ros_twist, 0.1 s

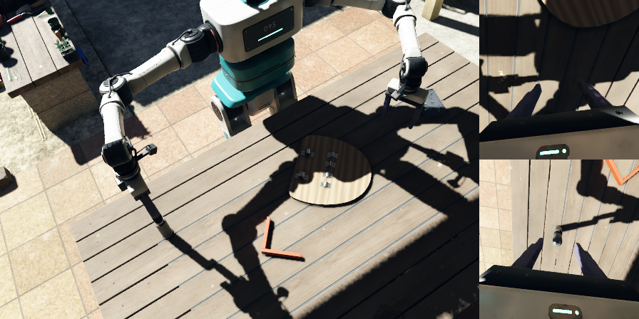R 390 -627 250, 0 0 -100, 100 -1 0, 80. L 515 310 96, 0 0 -100, -93 -37 0, 94. Base. Camera 1113 -584 1287, -54 21 -81, 51 85 -12

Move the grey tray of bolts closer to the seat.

right_twist: {linear: {x: 0.000, y: 0.000, z: 0.000}, angular: {x: 0.00, y: 0.00, z: 0.00}}
right_gripper: {position: 0.080}
left_twist: {linear: {x: -0.001, y: 0.223, z: -0.001}, angular: {x: 0.00, y: 0.03, z: 0.85}}
left_gripper: {position: 0.103}
cmd_vel: {linear: {x: 0.000, y: 0.000}, angular: {z: 0.00}}
